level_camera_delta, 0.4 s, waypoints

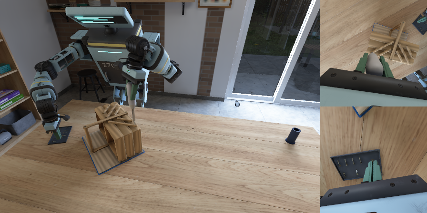R -578 675 732, 0 100 -1, 23 0 -97, 2. L -130 364 652, -21 96 -16, -60 0 80, 33. Base. Camera 1468, 0 54 84, 100 0 0

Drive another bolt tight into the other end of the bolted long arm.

R500500500500501500502 L504504504501499500467 B500500500
